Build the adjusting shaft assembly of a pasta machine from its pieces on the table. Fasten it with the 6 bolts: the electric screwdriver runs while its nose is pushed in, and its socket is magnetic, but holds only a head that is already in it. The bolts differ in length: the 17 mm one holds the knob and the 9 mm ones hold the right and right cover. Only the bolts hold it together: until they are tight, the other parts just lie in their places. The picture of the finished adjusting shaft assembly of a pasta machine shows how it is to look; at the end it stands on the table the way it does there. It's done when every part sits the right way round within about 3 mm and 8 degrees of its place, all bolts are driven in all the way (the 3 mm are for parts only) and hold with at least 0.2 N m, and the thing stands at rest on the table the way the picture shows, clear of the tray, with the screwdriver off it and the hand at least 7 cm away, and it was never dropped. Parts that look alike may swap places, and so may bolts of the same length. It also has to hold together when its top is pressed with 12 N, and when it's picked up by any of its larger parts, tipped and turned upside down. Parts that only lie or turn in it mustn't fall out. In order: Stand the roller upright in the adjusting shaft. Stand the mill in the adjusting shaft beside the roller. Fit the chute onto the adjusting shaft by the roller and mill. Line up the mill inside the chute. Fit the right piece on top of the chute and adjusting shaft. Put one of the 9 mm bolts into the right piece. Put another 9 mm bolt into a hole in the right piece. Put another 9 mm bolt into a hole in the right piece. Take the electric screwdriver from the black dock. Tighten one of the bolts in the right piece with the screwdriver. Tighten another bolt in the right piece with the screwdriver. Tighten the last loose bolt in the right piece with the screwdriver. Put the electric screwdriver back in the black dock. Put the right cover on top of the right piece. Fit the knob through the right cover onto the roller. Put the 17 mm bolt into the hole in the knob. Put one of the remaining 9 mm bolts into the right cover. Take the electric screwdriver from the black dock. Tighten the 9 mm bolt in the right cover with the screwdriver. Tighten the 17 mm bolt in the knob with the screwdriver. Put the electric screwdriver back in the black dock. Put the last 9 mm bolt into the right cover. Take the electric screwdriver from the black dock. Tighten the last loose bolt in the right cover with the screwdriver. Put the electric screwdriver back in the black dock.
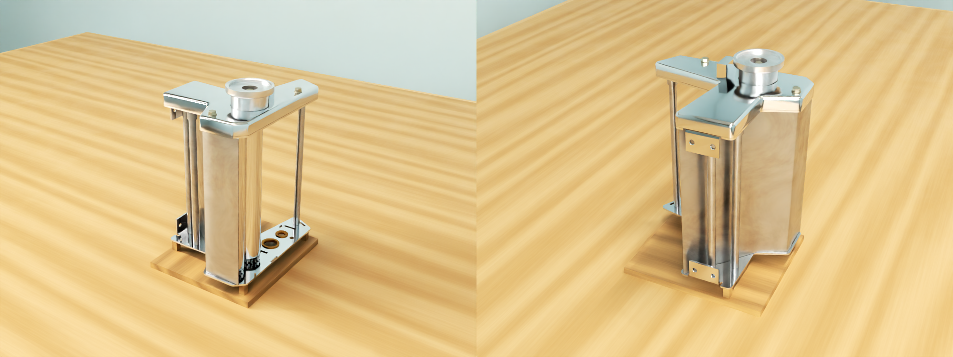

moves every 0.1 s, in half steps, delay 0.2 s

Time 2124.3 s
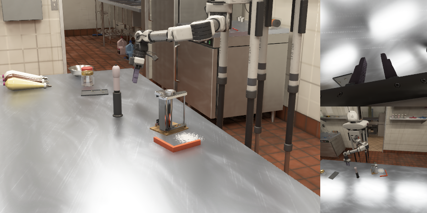C517 R464639794481598490514493401034e545566741

R441520584504514490506
R439520578504514492500
R434520574504514492500
R428520574504514492500
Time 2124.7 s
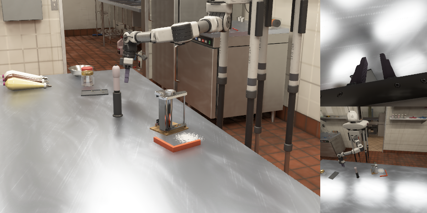C517 R452643813488599494502495400030e524569752

R422518573504512492500
R420518571502510494497
R420518567502510494500
R420516565502510494496
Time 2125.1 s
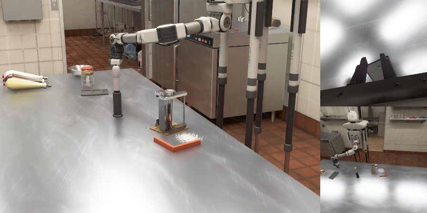C517 R436647829495600498492497400030e507573768

R426516560502508496507
R434516554502508498500
R449512542502506498500
R465508529
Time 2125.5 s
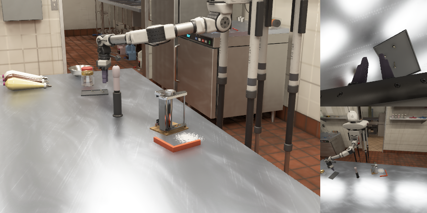C517 R420651843500600499485499401026e494577789

R480502515
hold
hold
R500500498
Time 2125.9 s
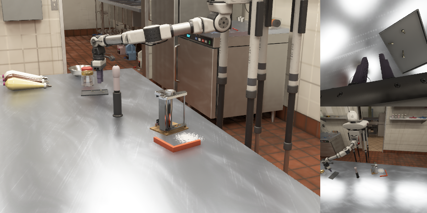C517 R414653849501600500484500401026e490578803

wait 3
B501501500
B508506500
B520514499
B531523499
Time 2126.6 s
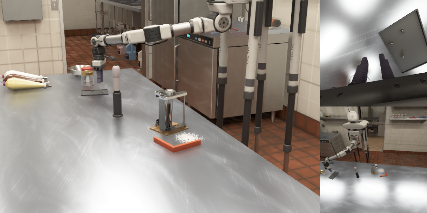C517 R413652848500600500484500401026e490578802

B536527499
B533524499
B523516499
hold
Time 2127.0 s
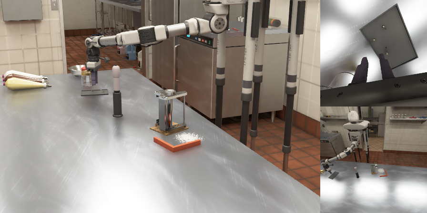C517 R406653837500600500483500401026e482578791

hold
hold
hold
hold
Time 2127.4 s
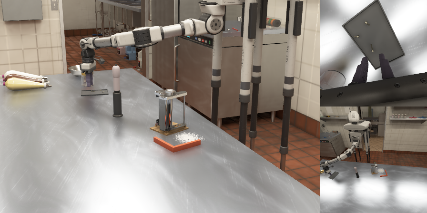C517 R402653831500600500483500401026e478578785

hold
hold
R500500500
hold
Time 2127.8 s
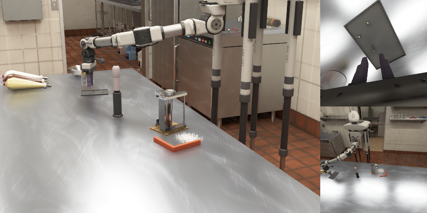C517 R402653831500600500483500401026e478578785

hold
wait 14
R500506500500500500495
R500514498
R500522498500500500489
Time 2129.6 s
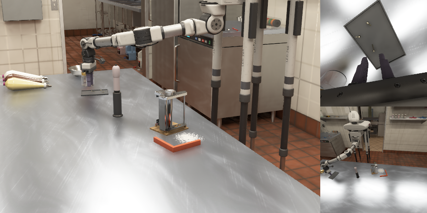C517 R402653831500600500483500401026e478578785

R500524498
R502524498500502500496
R502524498
R502518498
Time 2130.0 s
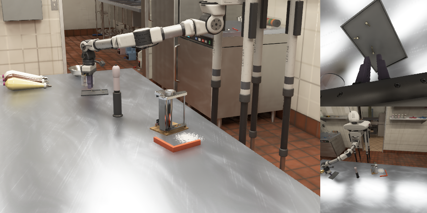C517 R402657831500600500483500401015e478580786

R500508500
hold
hold
R500500500
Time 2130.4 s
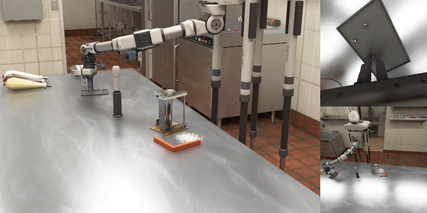C517 R402660831500600500482500402011e478582786

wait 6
R500502500
R500504500
R500506500
R498506500
R498506500500500502500
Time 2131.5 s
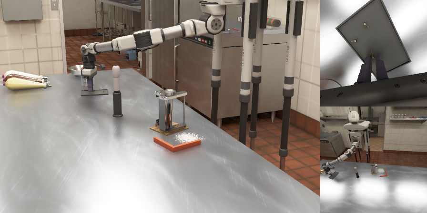C517 R402661831500600500482500402011e478582786

R500506500
R500500500500500500500
hold
hold
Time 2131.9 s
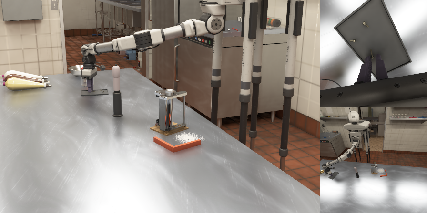C517 R402661831499600500482500402011e478583786

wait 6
R500500500500500500489
hold
hold
hold
hold
hold
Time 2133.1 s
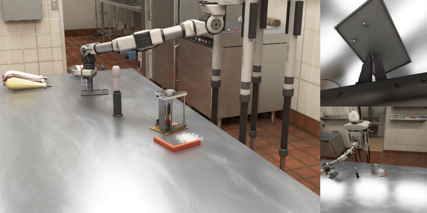C517 R402661831500600500482500402006e478583786

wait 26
R500496500
R500478500
R502458496500500502500
R506434490502500504500
R509418484502502508500
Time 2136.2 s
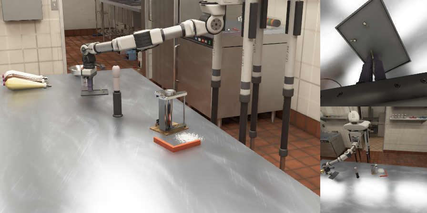C517 R402660831500600500482500402006e478582786

R511406480502502510500
R515400477504502510500
R515398475504500512500
R515398473504502514500
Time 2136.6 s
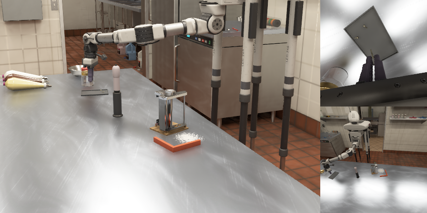C517 R404643828494600501481500402006e480573775

R515400473504502514500
R517404469504502514500
R525414457505502516500
R534428443505502516500
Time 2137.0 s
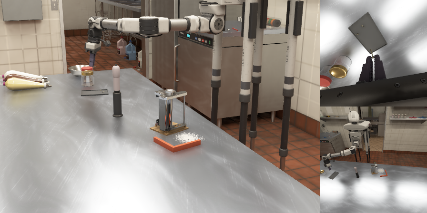C517 R407621822483599505480501402006e487562762

R544450431507502518500
R551470422507502518500e585506411
R553486418507502518500
R551496416505504520500
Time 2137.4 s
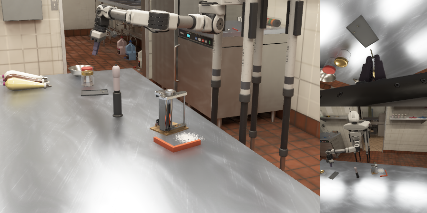C517 R414605811471595508479502402006e499555746

R551498414505504520500
R553494414507502520500
R555496414507502520500
R557498414507502520500
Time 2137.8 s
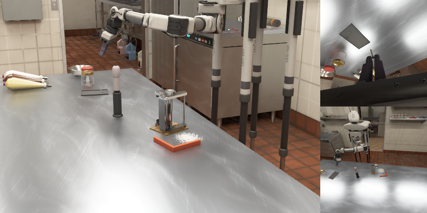C517 R426603792457589513476502403006e521559729

R557498412507502522500
R557496412507504522500
R555496414507504522500
R555498418507502520500
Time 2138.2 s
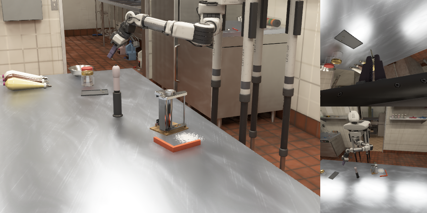C517 R438602774444581518474503403006e549568719

R555498418507502520500
R557496416507502522500
R557496412507504522500
R557498410505504522500e583568539
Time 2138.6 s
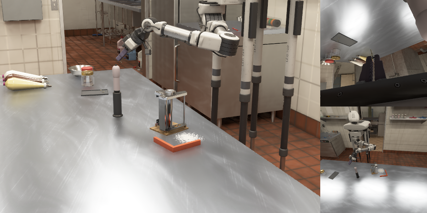C517 R450601756432570523471504404006e575580720

R555498410505502520500
R553496412507502520500
R553496414507502520500
R555496414505502520500
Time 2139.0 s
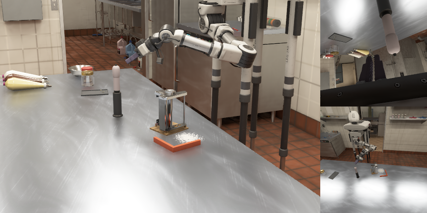C517 R463600736422557527469503405006e594594728

R557496414505502520500
R559496412505504520500
R559496412505504518500
R557494412507502516500
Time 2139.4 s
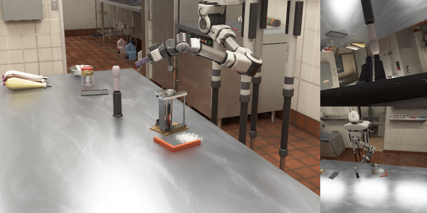C517 R475599718415543531467502406006e602605736

R557496412505502516500
R559498412505502516500
R559498414505502516500
R557498414504500514500
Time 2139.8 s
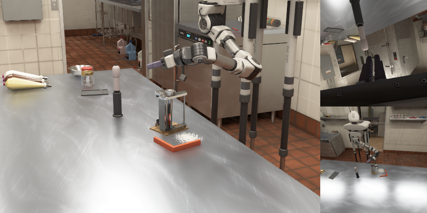C517 R488598699411530534465501406006e601609738

R557498414504500512500
R555502416502502512500
R550518426502502510500
R540534441502500508500
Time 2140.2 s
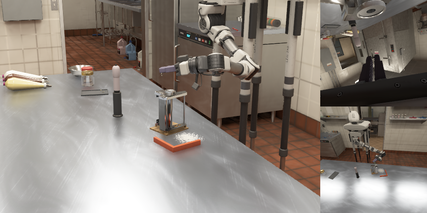C517 R501598680409519536464501407006e598607735

R523540465
R510536486500500502500
hold
R500508500
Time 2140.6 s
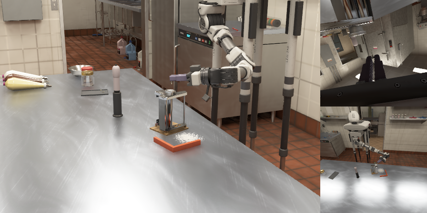C517 R510604667408512537463499407006e592604731

hold
R500500500
hold
hold
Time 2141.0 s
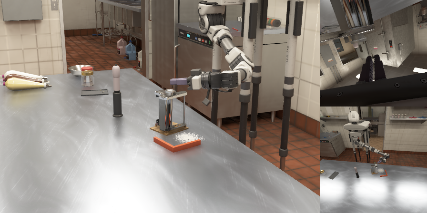C517 R510606667408512537462499407006e591605731

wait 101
R498502502
R496504510
R495506518
R495506524500498500500
R495508526
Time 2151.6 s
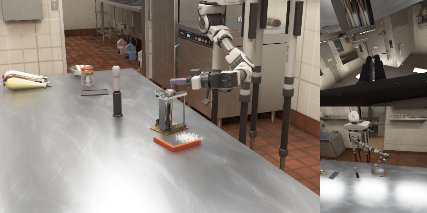C517 R509607668408512537463499407006e592606732

R495512524
R493516520
R494522512
R498522504
